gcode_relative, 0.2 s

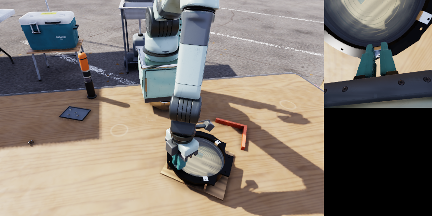R 448 -52 69, 0 0 -100, 91 40 0, 14. Camera 814 -186 591, -77 16 -62, 18 98 2

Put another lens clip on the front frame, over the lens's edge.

G91 G1 X1.2 Y-0.1 Z-2.5 A0.0 B0.0 C0.0 S10.8
